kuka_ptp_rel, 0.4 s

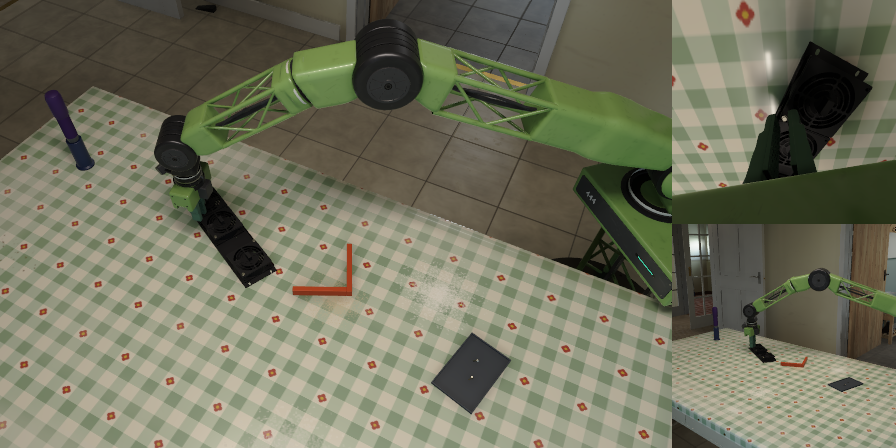R joints 18 66 54 0 59 -165, 1078 -330 27, 0 0 -100, -54 -84 0, 13. Torso joints 605. Base. Camera 1029 597 1084, -19 -60 -78, -95 30 0

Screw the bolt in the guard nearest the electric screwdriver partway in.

PTP_REL {A1 0.01, A2 0.26, A3 -0.28, A4 0.00, A5 0.03, A6 -0.01}
